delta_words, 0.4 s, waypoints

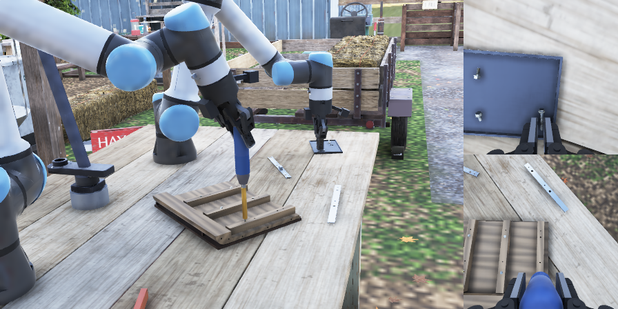R 8 289 1069, 35 91 24, 58 -1 -82, 32. L 275 487 1666, -1 100 0, 5 0 -100, 6. Camera 524, -1 30 96, 100 5 0

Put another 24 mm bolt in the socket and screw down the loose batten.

R left 1 down 4 tipaway 0 close 10 L left 1 down 5 ccw 1 open 2
